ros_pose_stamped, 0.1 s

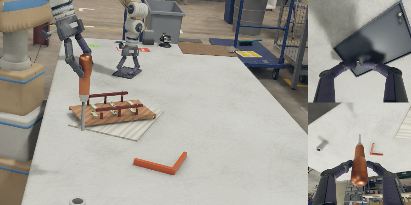R 535 -561 311, 42 -3 -91, 6 100 0, 29, tips 0 -23 145, 0 22 145. L 377 346 2, -5 -7 -100, 55 83 -9, 12, tips 0 15 129, 0 -14 130. Base. Camera 1030 -1779 739, -22 91 -36, 96 27 9
right_pose: {position: {x: 0.5349, y: -0.5610, z: 0.3111}, orientation: {x: 0.030, y: 0.976, z: -0.007, w: 0.217}}
right_gripper: {position: 0.0289}
right_thumb: {thumb_x: 0.0000, thumb_y: -0.0233, thumb_z: 0.1453}
right_index: {index_x: 0.0000, index_y: 0.0222, index_z: 0.1455}
left_pose: {position: {x: 0.3769, y: 0.3459, z: 0.0016}, orientation: {x: -0.287, y: -0.957, z: 0.042, w: 0.012}}
left_gripper: {position: 0.0124}
left_thumb: {thumb_x: 0.0000, thumb_y: 0.0150, thumb_z: 0.1291}
left_index: {index_x: 0.0000, index_y: -0.0139, index_z: 0.1303}
base: {forward: 0.0000, left: 0.0000, turn_left: 0.000}

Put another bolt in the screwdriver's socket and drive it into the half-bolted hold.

right_pose: {position: {x: 0.5351, y: -0.5608, z: 0.3118}, orientation: {x: 0.030, y: 0.976, z: -0.007, w: 0.217}}
right_gripper: {position: 0.0140}
right_thumb: {thumb_x: 0.0000, thumb_y: -0.0012, thumb_z: 0.1365}
right_index: {index_x: 0.0000, index_y: -0.0112, index_z: 0.1295}
left_pose: {position: {x: 0.3763, y: 0.3447, z: -0.0008}, orientation: {x: -0.289, y: -0.956, z: 0.043, w: 0.012}}
left_gripper: {position: 0.0000}
left_thumb: {thumb_x: 0.0000, thumb_y: 0.0100, thumb_z: 0.1271}
left_index: {index_x: 0.0000, index_y: -0.0039, index_z: 0.1253}
base: {forward: -0.0001, left: 0.0001, turn_left: 0.000}
